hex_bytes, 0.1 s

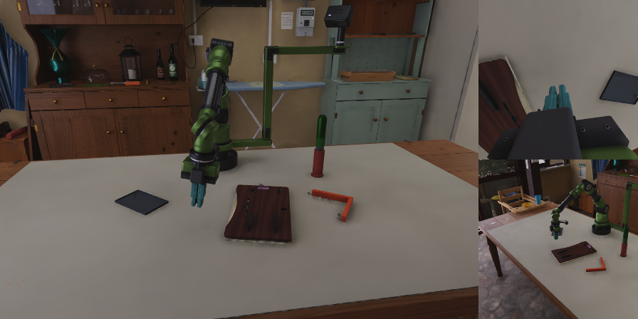R -119 439 807, -14 99 1, -98 -14 14, 6. Camera 507, 0 36 93, 100 0 0

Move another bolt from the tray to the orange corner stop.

7F77127EC7F47E78F9EBE
